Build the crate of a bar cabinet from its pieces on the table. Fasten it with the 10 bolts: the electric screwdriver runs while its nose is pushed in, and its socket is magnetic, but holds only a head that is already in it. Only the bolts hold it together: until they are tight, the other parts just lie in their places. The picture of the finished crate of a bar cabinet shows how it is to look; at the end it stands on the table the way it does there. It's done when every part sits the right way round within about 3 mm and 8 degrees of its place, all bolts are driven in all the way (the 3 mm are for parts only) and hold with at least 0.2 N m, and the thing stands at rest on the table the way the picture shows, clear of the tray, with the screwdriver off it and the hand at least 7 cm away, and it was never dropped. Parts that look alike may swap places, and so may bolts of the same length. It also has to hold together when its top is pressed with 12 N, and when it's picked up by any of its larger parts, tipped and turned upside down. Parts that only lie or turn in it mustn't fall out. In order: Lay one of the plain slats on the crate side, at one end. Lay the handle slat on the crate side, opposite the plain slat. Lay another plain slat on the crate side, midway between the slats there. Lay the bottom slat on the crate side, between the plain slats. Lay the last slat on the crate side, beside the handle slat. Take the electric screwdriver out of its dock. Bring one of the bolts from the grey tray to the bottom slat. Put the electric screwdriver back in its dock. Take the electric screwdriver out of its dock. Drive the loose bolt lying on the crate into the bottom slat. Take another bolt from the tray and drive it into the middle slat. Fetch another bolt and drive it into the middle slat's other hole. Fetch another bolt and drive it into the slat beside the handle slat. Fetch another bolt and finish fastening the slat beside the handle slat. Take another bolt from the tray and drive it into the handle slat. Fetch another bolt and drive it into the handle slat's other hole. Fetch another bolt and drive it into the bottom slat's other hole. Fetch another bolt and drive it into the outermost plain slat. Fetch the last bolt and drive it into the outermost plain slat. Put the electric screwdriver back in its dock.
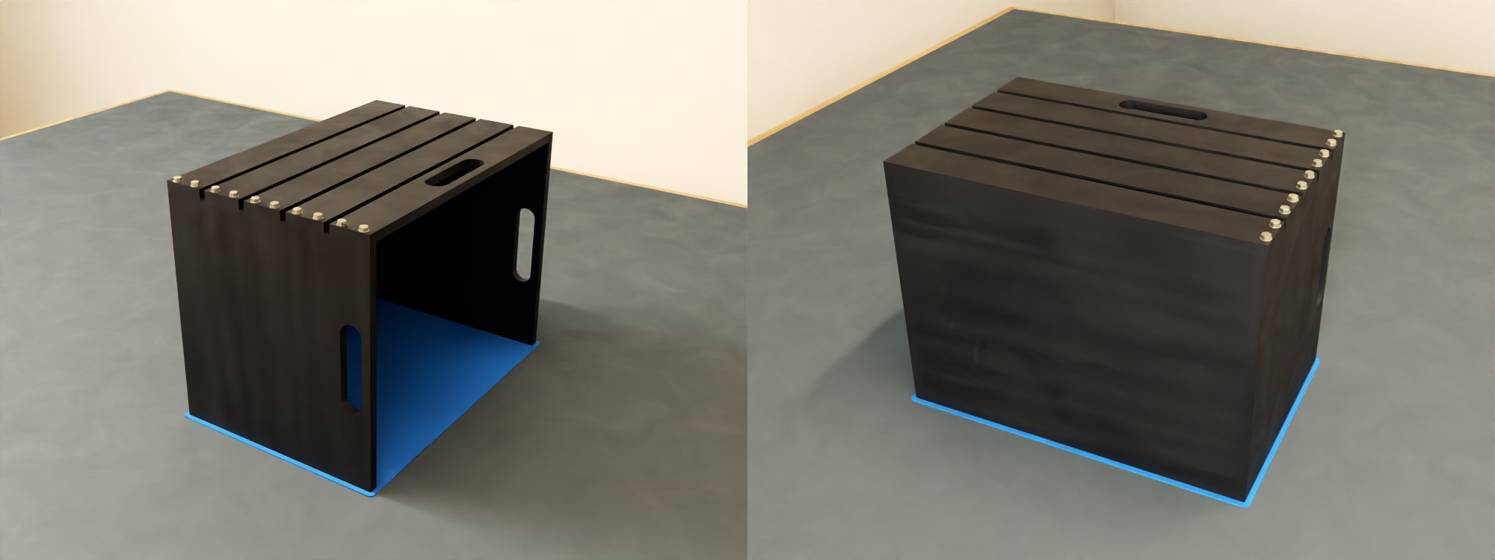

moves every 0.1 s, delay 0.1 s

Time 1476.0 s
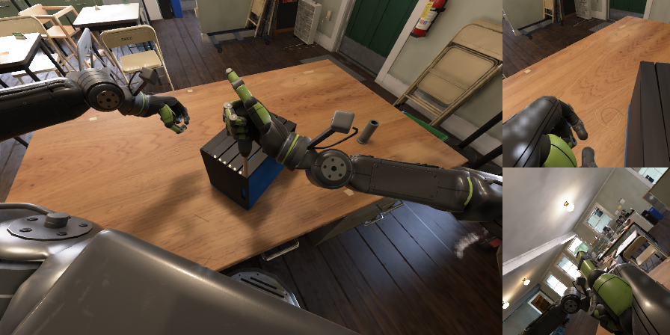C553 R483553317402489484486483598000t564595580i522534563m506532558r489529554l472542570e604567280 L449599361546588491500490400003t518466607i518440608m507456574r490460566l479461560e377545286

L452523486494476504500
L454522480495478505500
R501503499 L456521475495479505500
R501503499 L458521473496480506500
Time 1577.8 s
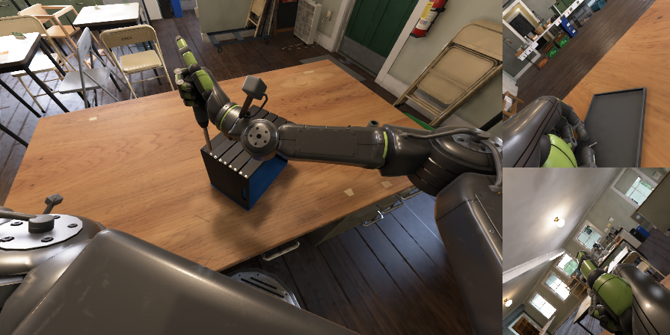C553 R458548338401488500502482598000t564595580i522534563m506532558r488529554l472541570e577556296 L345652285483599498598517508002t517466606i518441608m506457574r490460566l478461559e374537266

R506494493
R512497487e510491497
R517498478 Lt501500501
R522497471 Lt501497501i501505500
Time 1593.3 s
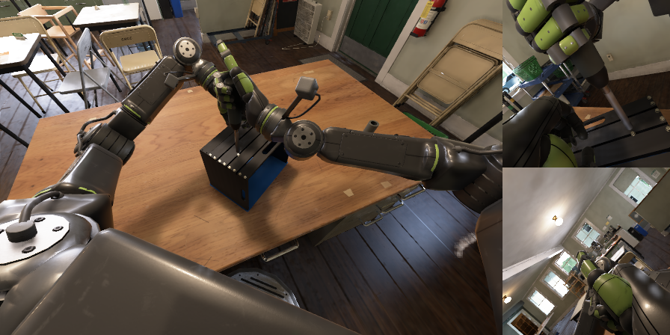C554 R476550338401490499501483599000t564595580i522534563m506532558r488529554l472541570e593559288 L494593355523595478412530538002t518466607i518440608m506457574r490459566l479461559e419580324

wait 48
R500500498
R500502499
R500505499
R501505499
R501504499
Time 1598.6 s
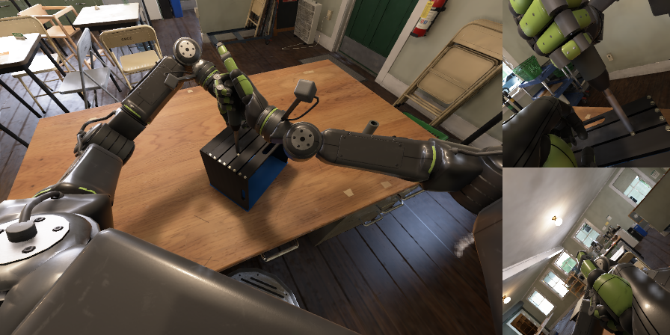C554 R476551338401490499501483599000t564595580i522534563m506532558r488529554l472541570e593560288 L494593355523595478412530538002t518466607i518440608m506457574r490459566l479461559e419580324

R501502499
R500501498
R500500498
hold
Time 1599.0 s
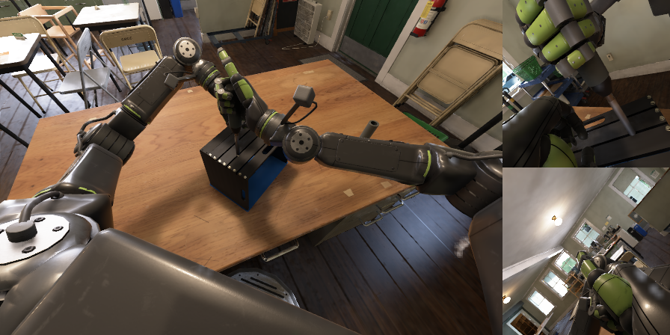C554 R476554338401489499501483599000t564595580i522534563m506532558r488529554l472541570e593562287 L494593355523595478412530538002t518466607i518440608m506457574r490459566l479461559e419580324

hold
hold
hold
hold
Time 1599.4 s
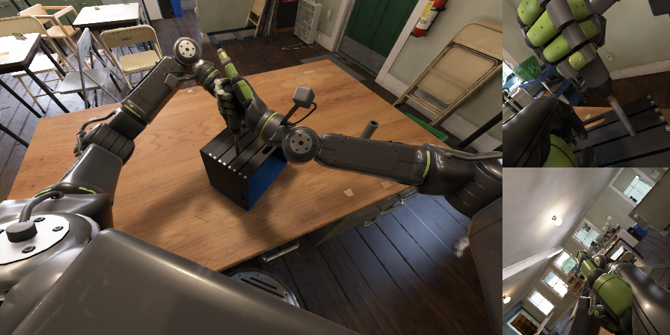C554 R476554338401490499501483599000t564595580i522534563m506532558r488529554l472541570e593563288 L494593355523595478412530538002t518466607i518440608m506457574r490459566l479461559e419580324

hold
hold
hold
hold
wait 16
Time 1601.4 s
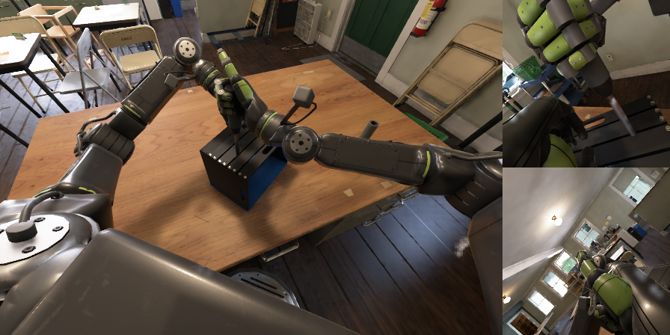C554 R476554338401490499501483599000t564595580i522534563m506532558r488529554l472541570e593563288 L494593355523595478412530538002t518466607i518440608m506457574r490459566l479461559e419580324

hold
hold
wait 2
R501499499500500500500
R502501498
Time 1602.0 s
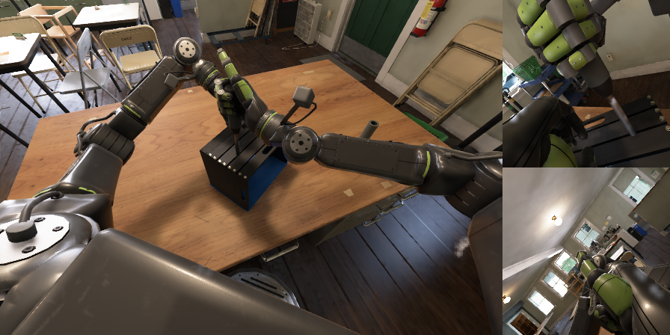C554 R476554338401489499501483599000t564595580i522534563m506532558r488529554l472541570e593563288 L494593355523595478412530538002t518466607i518440608m506457574r490459566l479461559e419580324

R502502498500500500500
R501502498
R501503499 L501499499
R500503499499500501500
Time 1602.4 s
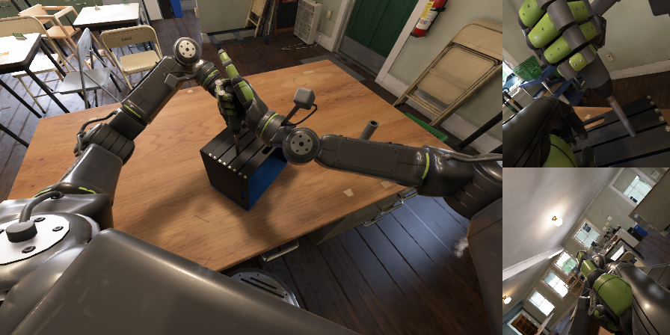C553 R476554338401489499501483598000t564595580i522534563m506532558r488529554l472542570e593564288 L494593355523595478412530538002t518466607i518440608m506457574r490459566l479461559e419580324

hold
hold
R501502498
hold
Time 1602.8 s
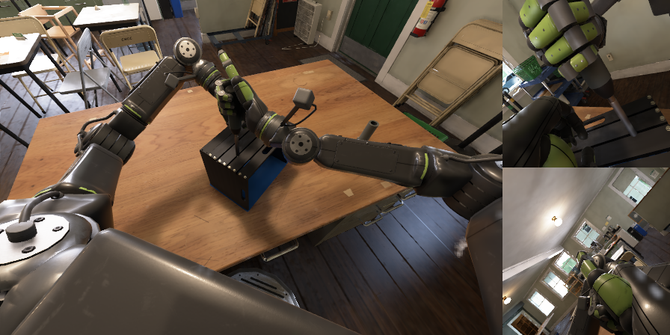C553 R476554338401489499501483599000t564595580i522534563m506532558r488529554l472542570e593564288 L494593355523595478412530538002t518466607i518440608m506457574r490459566l479461559e419580324

hold
R500501498500500500500
R500500499
R500498499
hold
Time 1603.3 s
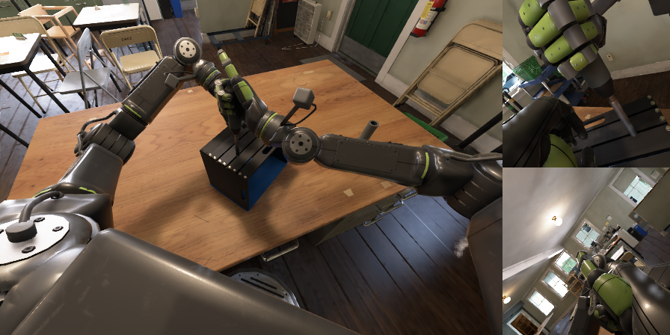C553 R476554338401489499501483598000t564595580i522534563m506532558r488529554l472541570e593563288 L494593355523595478412530538002t518466607i518440608m506457574r490459566l479461559e419580324

R501499498500500500500
hold
hold
hold
hold
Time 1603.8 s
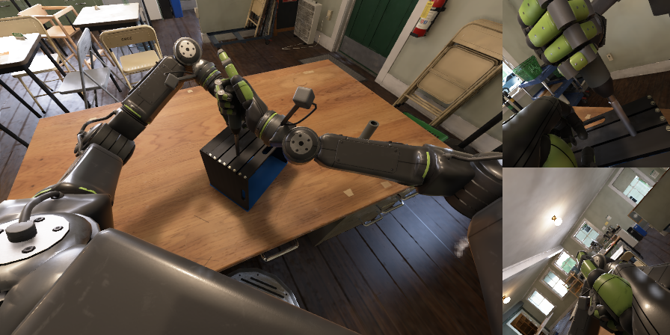C554 R476554338401489499501483599000t564595580i522534563m506532558r488529554l472542570e593563287 L494593355523595478412530538002t518466607i518440608m506457574r490459566l479461559e419580324

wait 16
R501497499 L498499499
R501494499 L492498499
R499489498 L483498500
R497483498 L473497501
